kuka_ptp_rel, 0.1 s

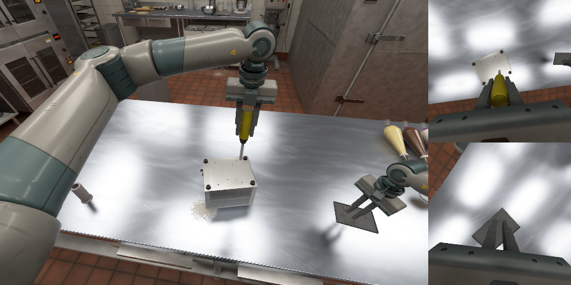R joints 62 65 -85 91 -97 67 -94, 546 -474 57, -2 9 -100, 87 50 3, 15. L joints 95 13 -82 91 -85 98 78, 597 -16 375, 0 0 -100, 0 -100 0, 33. Torso joints 785. Camera 138 10 755, 71 11 -69, 15 -99 0

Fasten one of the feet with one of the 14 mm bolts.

R: PTP_REL {A1 -0.46, A2 -0.22, A3 -0.21, A4 -0.57, A5 -1.01, A6 -0.43, A7 -0.17}
L: GRIP(22.5)
